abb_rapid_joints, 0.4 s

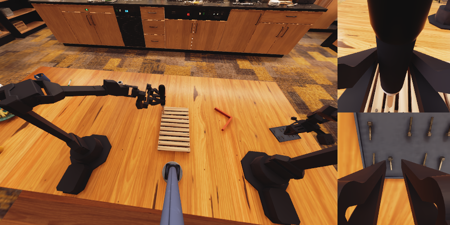R joints -41 -1 128 0 53 119, 280 -664 43, 0 0 -100, 33 -94 0, 17. L joints 38 1 122 97 44 61, 332 84 199, 10 -94 -32, -99 -11 0, 30. Camera -87 8 659, 58 6 -81, 11 -99 0
T_ROB_R: MoveAbsJ [-41.4,-0.8,128.2,0.1,52.8,119.4], vmax, fine, tool0;
T_ROB_R: g_MoveTo 16.8;
T_ROB_L: MoveAbsJ [37.6,1.1,121.8,97.5,43.6,61.1], vmax, fine, tool0;
T_ROB_L: g_MoveTo 29.5;

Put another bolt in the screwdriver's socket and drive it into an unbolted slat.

T_ROB_R: MoveAbsJ [-42.0,0.2,130.3,0.1,49.6,118.9], vmax, fine, tool0;
T_ROB_R: g_MoveTo 16.6;
T_ROB_L: g_MoveTo 24.7;
